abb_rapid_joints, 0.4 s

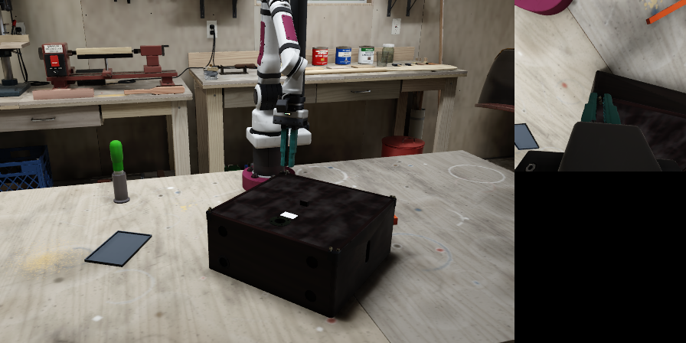R joints 1 -3 140 -18 44 -146, 250 -22 165, 9 -7 -99, 65 76 0, 10. Camera 1333 -389 553, -91 24 -34, 26 97 0
MoveAbsJ [0.8,-2.9,140.1,-18.3,43.5,-146.3], vmax, fine, tool0;
g_MoveTo 9.6;

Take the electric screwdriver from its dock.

MoveAbsJ [0.8,-3.3,139.8,-18.5,44.4,-146.6], vmax, fine, tool0;
g_MoveTo 9.8;
